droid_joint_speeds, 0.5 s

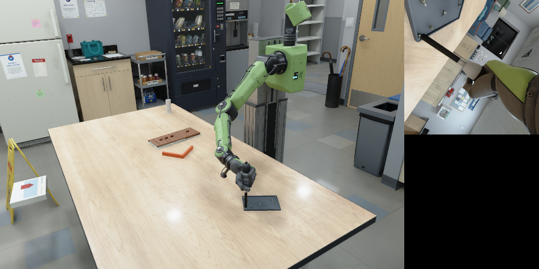R joints 2 56 53 29 -34, 531 -667 145, 72 -69 -5, 69 72 -2, 0, tips 35 64 102, 20 38 68, 6 37 67, -9 34 62. Torso joints 684. Base. Camera 1299 -1264 778, -80 45 -40, 50 86 -4

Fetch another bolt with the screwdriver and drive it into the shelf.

[-0.01, -0.01, 0.00, 0.01, -0.02, 1.00, 0.000, 0.000, 0.000, 0.000, 0.000, 0.000, -0.003, 0.000, 0.000, 0.000, 0.000, 0.000, 0.000, 0.000, 0.000, 0.000]
